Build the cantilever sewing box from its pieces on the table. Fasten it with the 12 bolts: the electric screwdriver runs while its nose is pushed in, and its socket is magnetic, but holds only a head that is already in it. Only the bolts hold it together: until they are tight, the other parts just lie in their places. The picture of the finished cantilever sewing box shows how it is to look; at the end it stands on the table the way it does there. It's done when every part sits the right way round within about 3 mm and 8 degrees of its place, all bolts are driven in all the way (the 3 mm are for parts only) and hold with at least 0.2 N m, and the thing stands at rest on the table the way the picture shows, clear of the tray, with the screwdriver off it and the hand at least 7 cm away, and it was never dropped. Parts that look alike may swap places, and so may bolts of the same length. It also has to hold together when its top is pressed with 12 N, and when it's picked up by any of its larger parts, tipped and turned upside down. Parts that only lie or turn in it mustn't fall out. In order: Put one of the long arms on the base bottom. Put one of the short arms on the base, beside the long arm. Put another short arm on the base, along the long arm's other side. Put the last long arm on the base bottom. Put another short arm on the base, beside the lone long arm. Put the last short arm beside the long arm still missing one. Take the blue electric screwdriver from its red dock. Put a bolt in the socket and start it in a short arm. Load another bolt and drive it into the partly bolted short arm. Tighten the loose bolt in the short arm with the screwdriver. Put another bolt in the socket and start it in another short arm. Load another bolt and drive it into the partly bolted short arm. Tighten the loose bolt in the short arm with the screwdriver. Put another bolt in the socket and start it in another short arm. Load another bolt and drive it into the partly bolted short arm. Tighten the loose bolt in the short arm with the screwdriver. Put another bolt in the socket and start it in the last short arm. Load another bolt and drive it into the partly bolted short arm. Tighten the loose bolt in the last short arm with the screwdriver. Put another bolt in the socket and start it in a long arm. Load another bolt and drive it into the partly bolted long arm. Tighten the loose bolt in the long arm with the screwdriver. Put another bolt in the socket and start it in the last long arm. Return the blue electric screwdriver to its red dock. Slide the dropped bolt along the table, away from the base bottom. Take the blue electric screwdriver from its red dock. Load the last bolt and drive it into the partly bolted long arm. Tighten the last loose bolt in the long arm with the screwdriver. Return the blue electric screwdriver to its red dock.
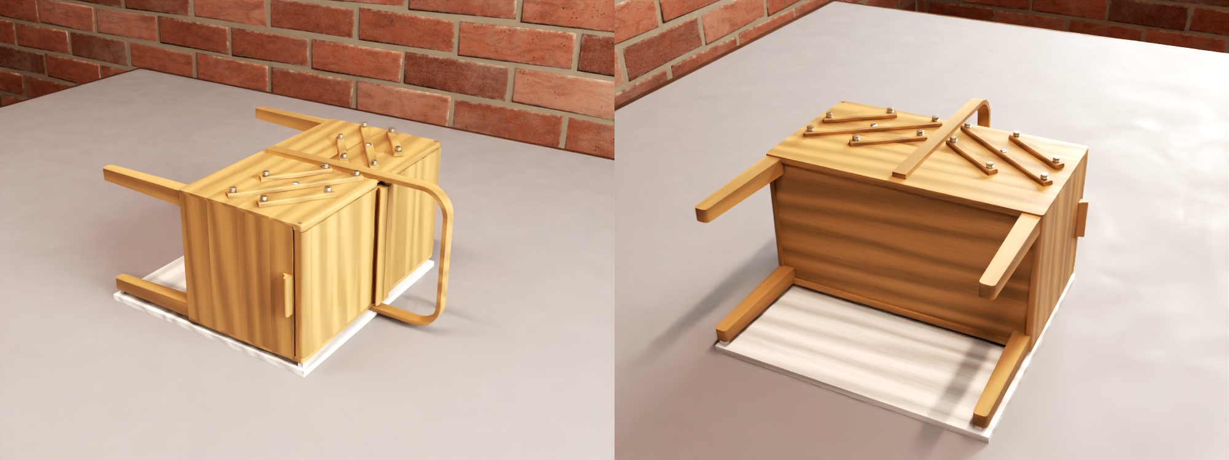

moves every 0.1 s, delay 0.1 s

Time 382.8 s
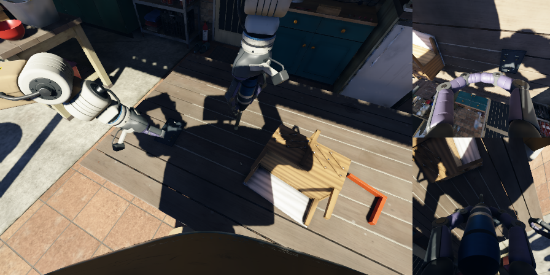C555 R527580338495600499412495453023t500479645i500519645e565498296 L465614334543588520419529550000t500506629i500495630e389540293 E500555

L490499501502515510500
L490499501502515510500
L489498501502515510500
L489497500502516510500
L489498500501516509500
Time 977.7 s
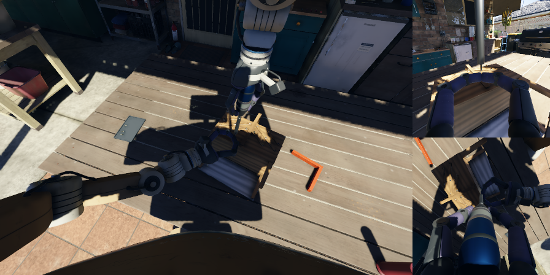C555 R527586337495600500412495452022t500479645i500518646e567502299 L525621339584498555555503416000t500506630i500495630e421595276 E500555

hold
L499499499
L494499496
L487500492499500501500e487498500
L482503487497500504500
R501498498 L480505485495500508500
R507499499e504498499 L489508486492500514500
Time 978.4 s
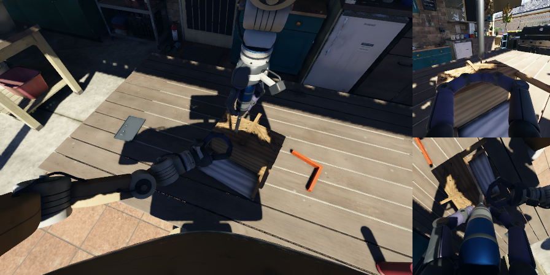C555 R527586337495600500412495452022t500479645i500518646e567502299 L519622336584504555555503416000t500506630i500495630e416594276 E500555

R516501499 L501510489490500519500
R529504500 L517508493490500518500
R539506500 L530505496492500515500e525490522
R546507501 L542502499495500510500
R549508502 L548501501
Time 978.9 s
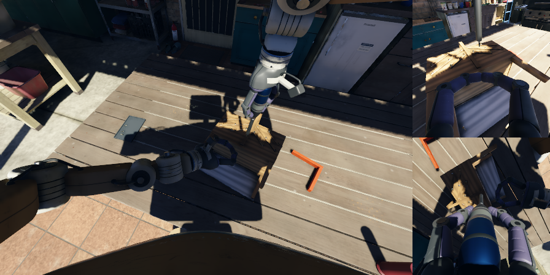C555 R542589338494600500412495452022t500479645i500518646e580502299 L527627332578535552554506416000t500506630i500495630e419588283 E500555

R549508501 L549500501e549500506
R549508500 L548499499
R544510501 L543498500
R537513501e520508496 L536499500
R522515501 L522499500
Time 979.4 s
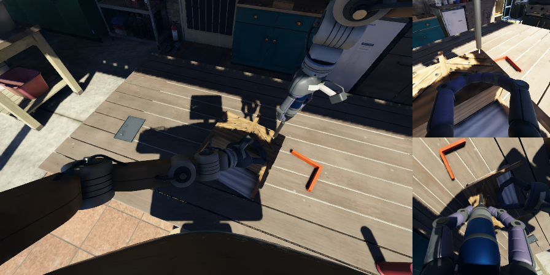C555 R566595339494600500412495452022t500479645i500518646e596506296 L550628333577536552554506416000t500506630i500495630e442588284 E500555

R509514500 L509498499
R500507499
L499498499
R499498498
hold
